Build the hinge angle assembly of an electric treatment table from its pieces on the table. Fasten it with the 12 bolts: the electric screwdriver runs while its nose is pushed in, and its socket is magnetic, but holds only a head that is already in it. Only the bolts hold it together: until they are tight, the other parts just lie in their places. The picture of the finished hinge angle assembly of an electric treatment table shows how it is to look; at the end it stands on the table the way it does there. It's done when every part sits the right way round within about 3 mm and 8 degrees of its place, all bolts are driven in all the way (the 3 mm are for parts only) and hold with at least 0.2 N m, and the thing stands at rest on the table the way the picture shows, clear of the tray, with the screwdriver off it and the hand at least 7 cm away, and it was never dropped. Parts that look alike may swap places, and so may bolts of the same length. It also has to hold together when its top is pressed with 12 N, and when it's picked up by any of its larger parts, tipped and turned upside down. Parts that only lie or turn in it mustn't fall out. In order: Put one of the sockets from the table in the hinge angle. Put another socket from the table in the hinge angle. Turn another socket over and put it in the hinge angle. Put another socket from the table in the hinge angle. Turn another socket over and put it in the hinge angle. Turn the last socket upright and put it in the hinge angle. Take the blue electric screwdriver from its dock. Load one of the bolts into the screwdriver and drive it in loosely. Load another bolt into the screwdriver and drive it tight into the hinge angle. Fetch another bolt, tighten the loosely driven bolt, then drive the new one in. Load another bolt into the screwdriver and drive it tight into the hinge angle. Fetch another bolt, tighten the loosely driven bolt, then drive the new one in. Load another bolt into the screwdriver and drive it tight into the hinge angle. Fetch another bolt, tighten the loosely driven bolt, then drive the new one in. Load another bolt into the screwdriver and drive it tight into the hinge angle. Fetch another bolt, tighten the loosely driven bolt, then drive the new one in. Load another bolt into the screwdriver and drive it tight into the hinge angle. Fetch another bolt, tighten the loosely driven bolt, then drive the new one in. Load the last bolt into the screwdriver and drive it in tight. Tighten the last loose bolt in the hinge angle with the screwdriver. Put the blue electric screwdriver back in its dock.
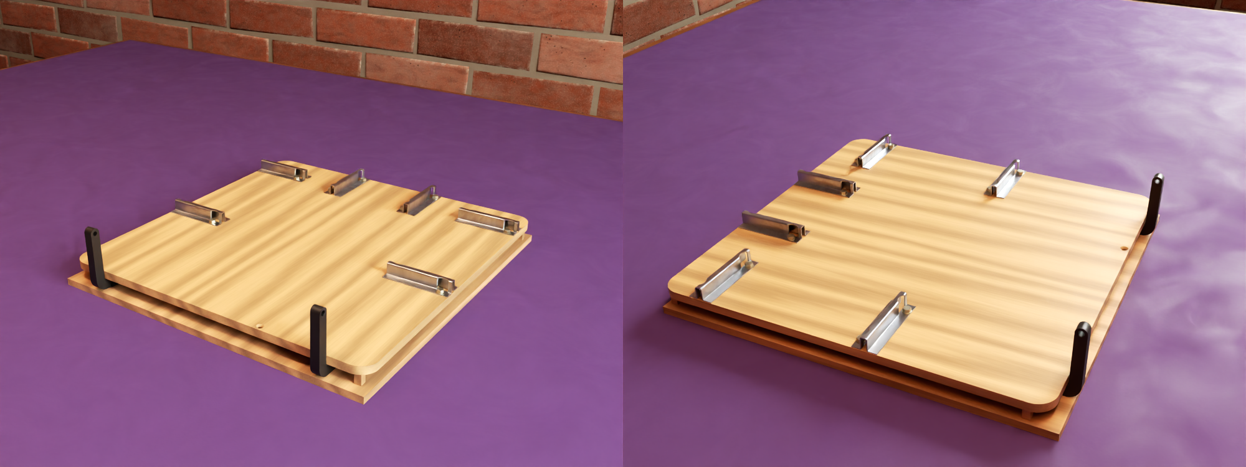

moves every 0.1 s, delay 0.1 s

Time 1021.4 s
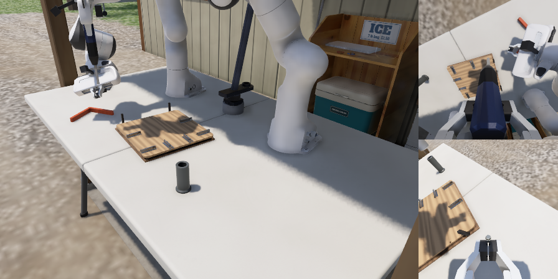C529 R386615550519554418404527495002e427490631 L397550531499600500470500595033e514508506

R513486475486491509500
R513486475485492507500
R513487476484493506500e490505500
R512488479486495504500
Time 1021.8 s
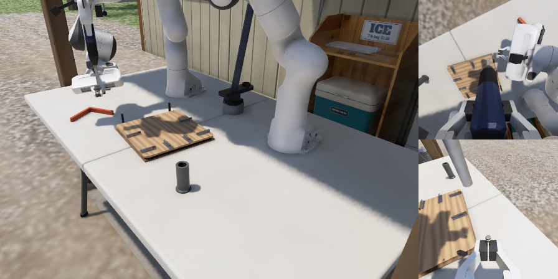C529 R391609539524541412403510478002e426490629 L397550531499600500470500595033e514508506

R509490484488496502500
R506493488492497501500
R503497493495498500500
R502498497
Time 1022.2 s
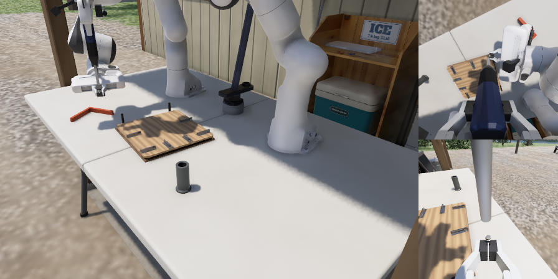C529 R395605532528527408404500471002e423492629 L397550531499600500470499595033e514508506

hold
hold
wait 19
L500499500500501500500
L500500500500504500500
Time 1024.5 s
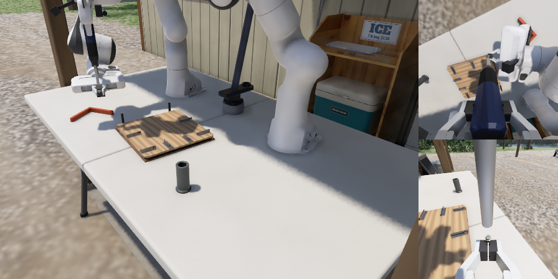C529 R396604531529525407404500471002e422493629 L397550531499600500470499595033e514508506

L500501500500508500500
L500502500500511500500
L500503500500514500500
L500504500500515500500
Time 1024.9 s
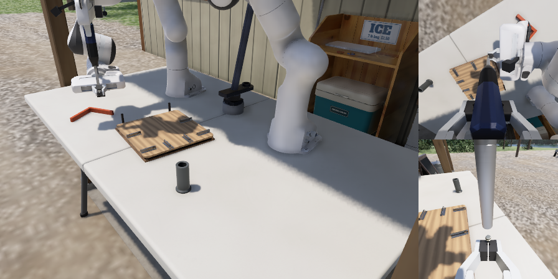C529 R396604531529525407404500471002e422493629 L397550531499600500480500598033e514508506

L500505500500516500500
L499504500500516500500
L499504500500515500500
L500503499500513500500
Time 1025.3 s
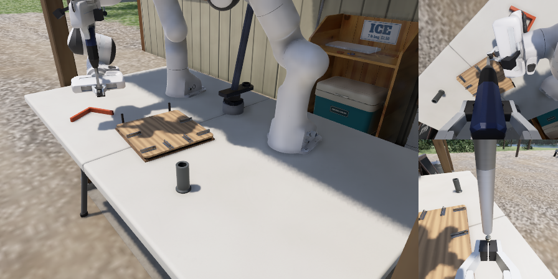C529 R396604531529525407404500471002e422493629 L396553531500600500506500600033e513508505

L500503499500510500500
L500503500500507500500
L500503501
L500503501500501500500
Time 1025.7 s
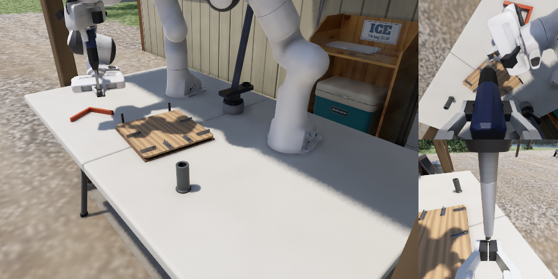C529 R396604531529525407404500471002e422493629 L396554531500600500519500598033e513508504

L500501500
L501501500
L501501500
L500501500
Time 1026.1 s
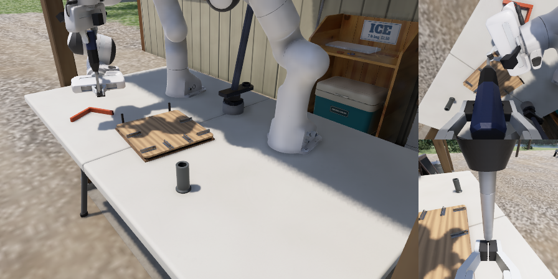C529 R396604531529525407404500471002e422493629 L396556531500600500520500598033e514508504

L500501500
hold
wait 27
R500500500500500500514
R500500500500500500510
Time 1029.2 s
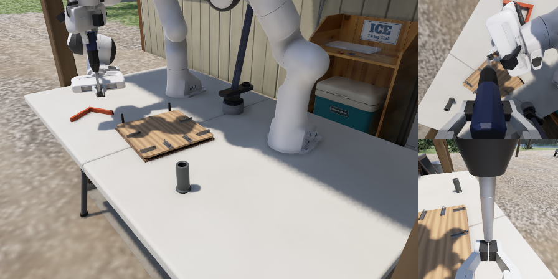C529 R396604531529525407404500471002e422493629 L396556531500600500520500598033e514508504

hold
hold
L500498500500501500500
hold
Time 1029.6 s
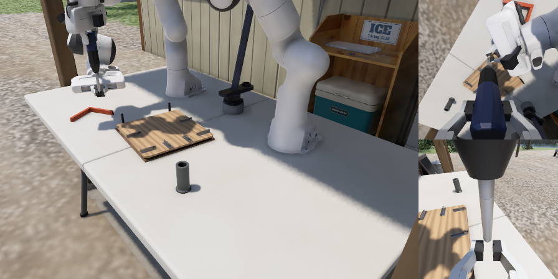C529 R396604531529525407404500471012e422493629 L396557531500600500520500598033e514508504

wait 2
R500500501
R498498506
R496497513500500500497 L500498500
R491499525503499501506 L502493500500499500500
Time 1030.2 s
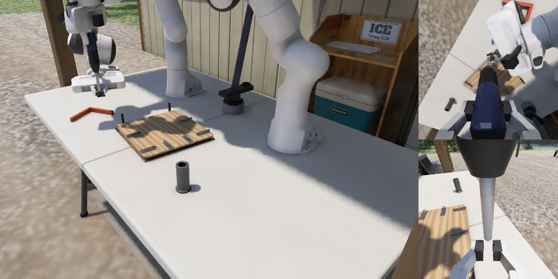C529 R396604532529525407404500470012e422492629 L396557531500600500521500598033e514508504

R487504537506497502500 L506489498
R483507546509495503500 L519494494500497500500
R483511549512494504500 L533506489500494500500
R481512551513494505500 L543514486500492500500
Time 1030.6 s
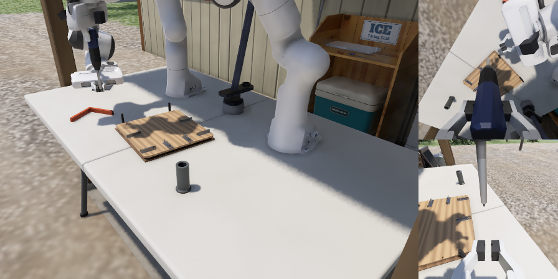C529 R391605546531532411406500467008e426489633 L400554530500600500519500598033e517505503

R481513551513494506500 L548516485500492500500
R480513551513494506500 L549515483500492500500
R480513550513493506500 L550515483500492499500
R479513551513494506500 L550515483500492499500
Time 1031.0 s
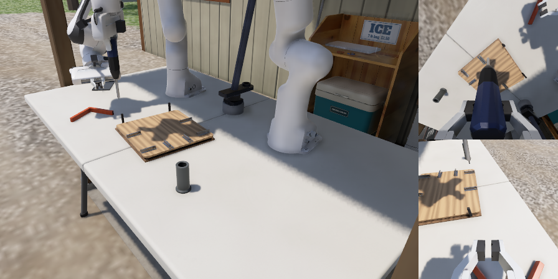C529 R384610567535550421409500459008e429488637 L418561524499600501507499600033e536490503

R480512550513494506500 L549516483499492499500
R481512550513494507500 L549516483499491499500
R480512551513494507500 L549516484500491499500
R480512551513494508500 L549515484500492499500
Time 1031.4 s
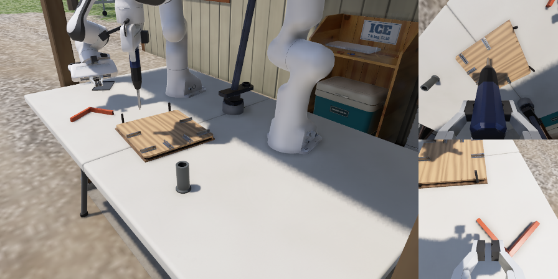C529 R375615588537566434413500451008e428488641 L439569517499600501495499600033e555483509

R479512551512494508500 L549516485499492499500
R480513551512493508500 L549516485499492499500
R480513552512494508500 L549516485500492499500
R480513551512494509500 L548515485500492499500
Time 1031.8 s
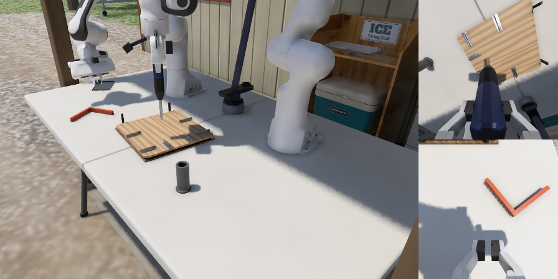C529 R367620609534579450417500444008e426488644 L459576510499600501483499599033e571481517

R480513551512494509500 L546515486499492500500
R480512551512494509500 L538516488499494500500
R480512551511494509500 L528519491500495499500
R480512551511494510500e491505512 L515517495
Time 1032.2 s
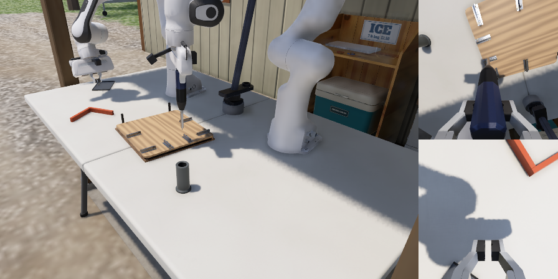C529 R360625630528590466423500437008e424490647 L478583504498600500472499596033e586483524

R480512550511494510500 L506513498
R479512551511494510500 L501506500
R479513551511494510500
R479513552510495511500
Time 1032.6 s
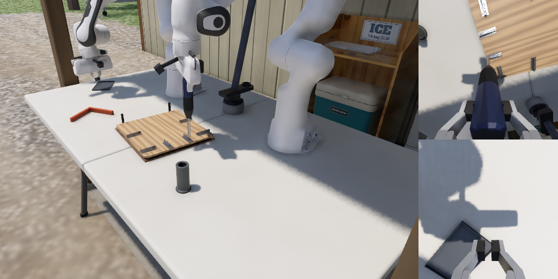C529 R352630651518597482429500430008e419492652 L482590502500600501470499595033e586483523

R479512549509494511500
R482511543508495509500 L500499500
R485509535507496508500
R490510522505498505500
